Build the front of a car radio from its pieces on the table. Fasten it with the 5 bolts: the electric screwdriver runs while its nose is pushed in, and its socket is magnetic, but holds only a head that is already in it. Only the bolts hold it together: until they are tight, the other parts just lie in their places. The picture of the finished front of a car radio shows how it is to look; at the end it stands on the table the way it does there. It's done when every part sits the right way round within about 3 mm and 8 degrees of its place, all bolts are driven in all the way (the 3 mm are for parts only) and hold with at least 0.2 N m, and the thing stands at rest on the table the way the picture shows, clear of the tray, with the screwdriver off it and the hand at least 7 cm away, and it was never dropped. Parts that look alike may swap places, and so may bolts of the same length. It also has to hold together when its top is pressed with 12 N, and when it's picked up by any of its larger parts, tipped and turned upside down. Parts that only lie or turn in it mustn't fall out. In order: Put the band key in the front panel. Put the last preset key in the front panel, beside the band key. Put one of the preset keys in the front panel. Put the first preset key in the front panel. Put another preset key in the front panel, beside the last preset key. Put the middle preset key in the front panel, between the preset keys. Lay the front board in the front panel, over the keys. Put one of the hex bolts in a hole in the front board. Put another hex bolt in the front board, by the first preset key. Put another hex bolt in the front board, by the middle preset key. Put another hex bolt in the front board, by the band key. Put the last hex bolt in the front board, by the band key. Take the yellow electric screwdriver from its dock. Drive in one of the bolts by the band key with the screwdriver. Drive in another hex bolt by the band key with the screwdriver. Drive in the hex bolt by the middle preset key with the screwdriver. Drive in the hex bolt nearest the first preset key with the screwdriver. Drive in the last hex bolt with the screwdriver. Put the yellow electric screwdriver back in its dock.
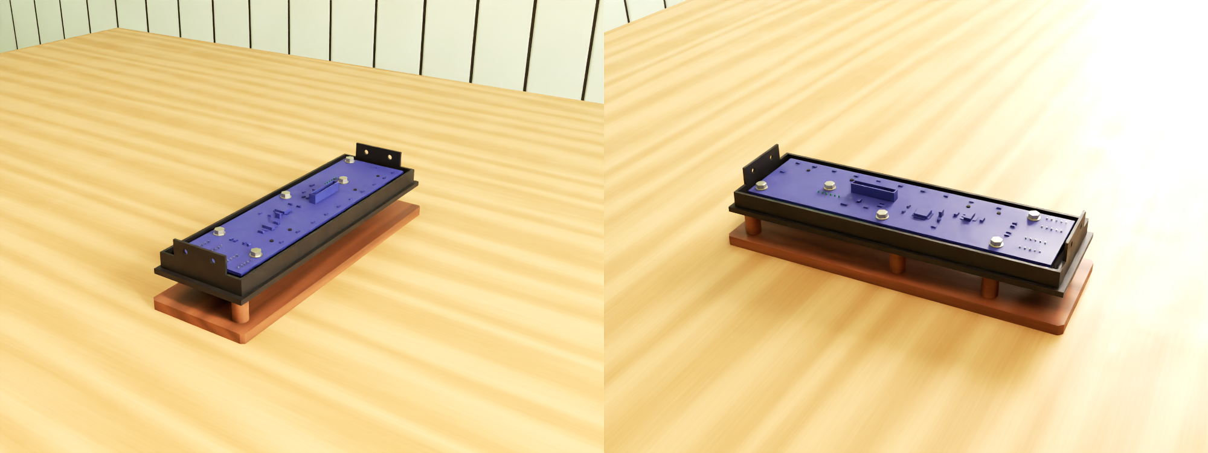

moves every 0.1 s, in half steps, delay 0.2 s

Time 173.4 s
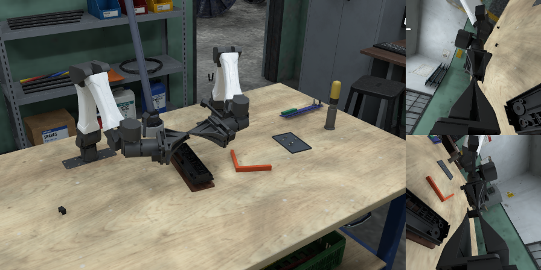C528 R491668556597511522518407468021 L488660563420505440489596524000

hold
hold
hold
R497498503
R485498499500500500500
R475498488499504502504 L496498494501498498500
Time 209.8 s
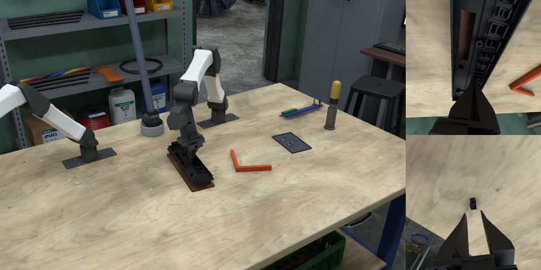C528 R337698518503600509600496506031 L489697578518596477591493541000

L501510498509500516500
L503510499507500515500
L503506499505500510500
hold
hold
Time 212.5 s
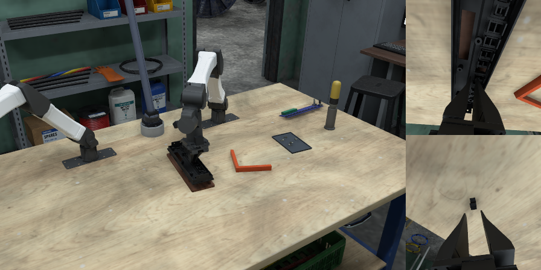C528 R337698518503600509600496506031 L490699578504598483592503539006

L504502501
L502494501503500499500
L502478501
L504464500
L500464500
L502472501
L504482500
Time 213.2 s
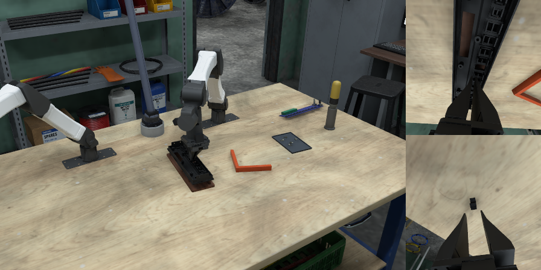C528 R337698518503600509600496506031 L490694578504599484592503539006

hold
hold
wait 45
R497506501502500501500
R500514500503500499500
R500526500504502500500
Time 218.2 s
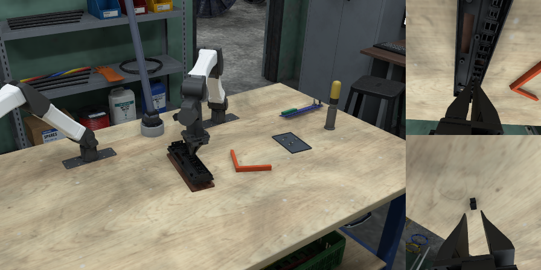C528 R337698518503600509600496506031 L490691578504599484592502539006

R500536500506504500500
R502538501507504498500
R504530501
R504520501504500500500
hold
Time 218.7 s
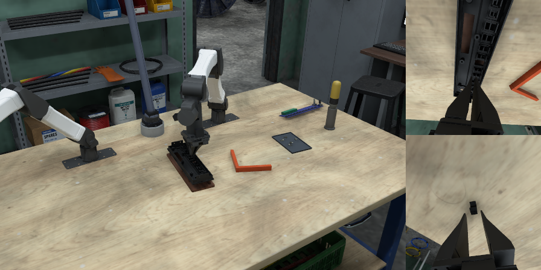C528 R337704518504599512600496504031 L490691578504599484592502539006

hold
hold
hold
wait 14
R501504498500500500479
hold
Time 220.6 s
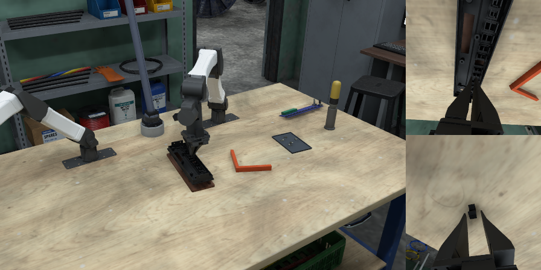C528 R337706518504599514600495504031 L490691578504599484592503539006

R503504499
hold
R502502501 L496500499498498499504
R502494501500500500497 L486500492494496504500
R504486500497500501506 L470502484489492511500
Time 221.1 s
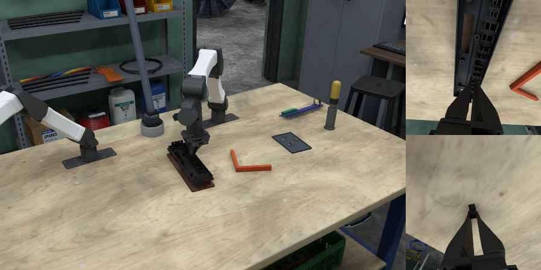C528 R337705518504599514600495504013 L490691578504599484592503540010

R516474497497502501500 L440498477480488518500
R533466497496506500500 L415492470473486526500
R561470497496510499500 L399484466470484534500
R585480500500514496500 L393478466470482540500
R602488506503516493500 L390478475473484543500
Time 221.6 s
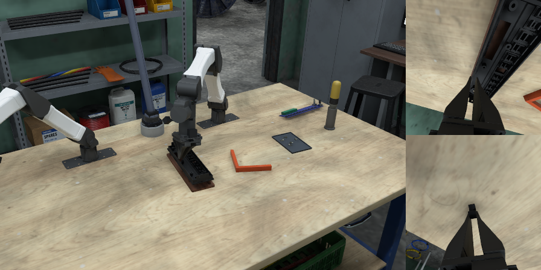C528 R342702518504599512600495502013 L477691573492595470586522546010

R609492511506520489500 L388480486477486545500
R608494519508520490500 L389486499483490545500
R609494524507520492500 L392490508487490546500
R608492530509520493500 L404492517492494544500
R609490535512520492500 L417490522496496539500
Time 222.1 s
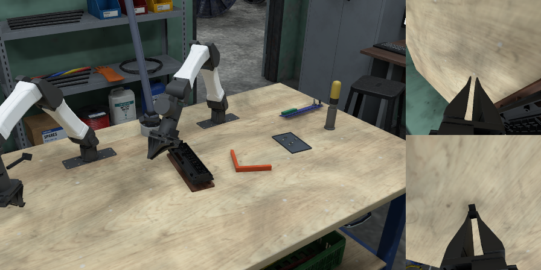C528 R370700520514598515598488485013 L447688569462577449562562548010

R607490540514520492500 L438490522497498531500
R603492545515520495500 L459490519499500521500
R600490553515522495500 L475492514500500513500
R596490558517522496500 L486494508499500508500
R593488565518522496500 L492496505
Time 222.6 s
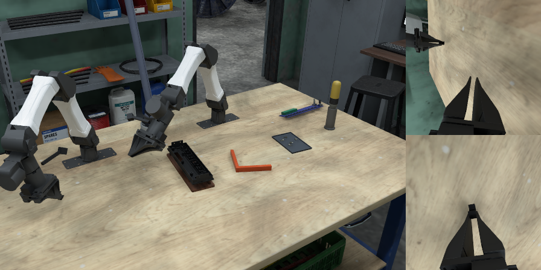C528 R393699529522595522594485468013 L434687573447566447545575548010

R589488570520520499500
R586490577522520500500 L497494503
R584492583523522502500
R578494587526522504500
R569494588526520505500
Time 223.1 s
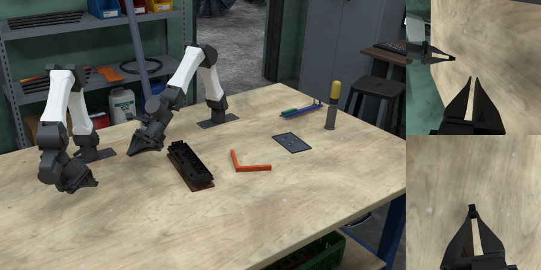C528 R415697545529590533586490450013 L433687573446565446543576549010

R557494586525520507500
R545494579523518507500
R532496561519514507500
R520498544513508505500
R513498528507506503500
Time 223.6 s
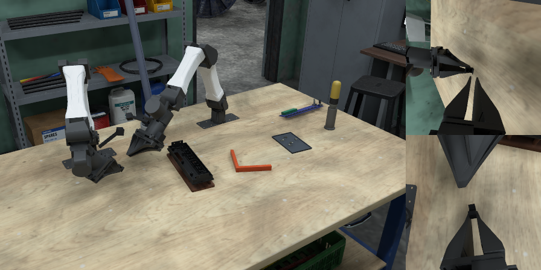C528 R431696566531583547576507435013 L433687573446565446544576549010

R508498518
R505498510502502501500
hold
hold
hold
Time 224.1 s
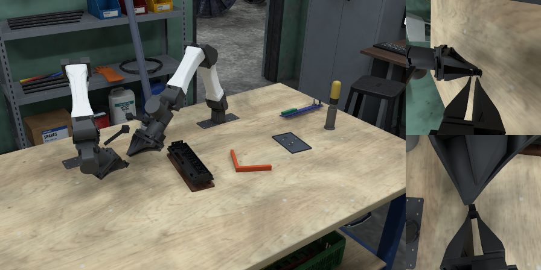C528 R432696570531582549574511434013 L433687573446565446544576549010

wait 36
L496496500
L493502497
L486508491
L482516485
L483520483
L488518487
L493510491
L493504495
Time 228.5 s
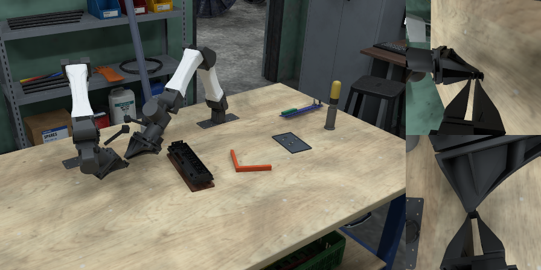C528 R432696570531582549574511434013 L430689571446565446543576548010

L494500498
hold
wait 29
L496500499499500502490
hold
hold
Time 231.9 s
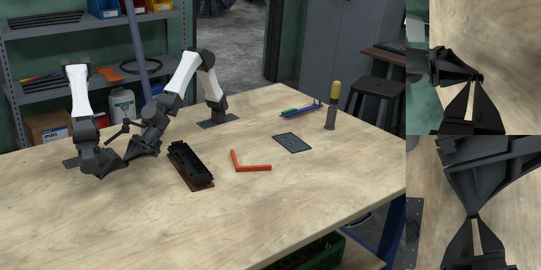C528 R432696570531582549574511434013 L430690570446565446543576548008

hold
R501498503501500498515 L496502499
hold
hold
hold
R502498501
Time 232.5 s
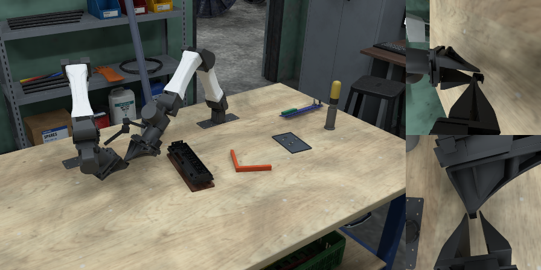C528 R432696570531582549574511434028 L430690570446565446543576548000

R499488497
R495476492499498497500 L496500499
R493466485491488495500 L501494503
R493464480484476492500 L510488508500500500500
R494472481475462488500 L524474511498500495500
R496482483465450485500 L538460506498500489500
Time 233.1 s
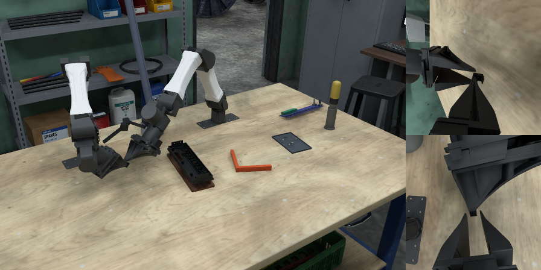C528 R431692569531582548576509436028 L430690570446565446543576548000

R499490485461444485500 L557450491497500480500
R503492482461440485500 L569452481497502469500
R506492479461440485500 L580464481501504462500
R507490477463440486500 L586480488507504460500
R508486473462440488500 L594494499512506456500
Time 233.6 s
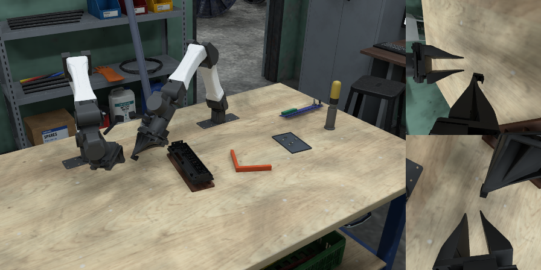C528 R430688564523591536595486474028 L441683570455572446554569547000

R511486470462440488500 L599508510520508454500
R516482470461438490500 L603516522526512454500
R518480468462438492500 L604520531530514456500
R522474465462438492500 L601526538535516458500
R522472464460440492500 L597532543538516461500
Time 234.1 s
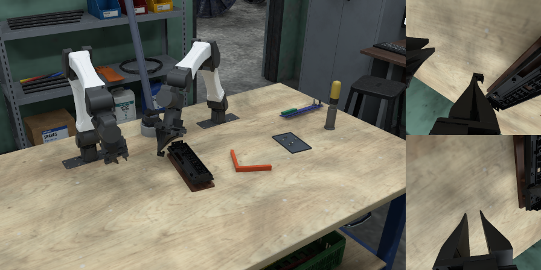C528 R432686558519597516592477531028 L464682570482589459578538549000

R523468466462444492500 L581536541535514468500
R522468470467450496500 L563536537530512477500
R520472475475460497500 L542528524521508484500
R517478483482472497500 L526522516514504490500
R511484489487482500500 L512514507506502496500
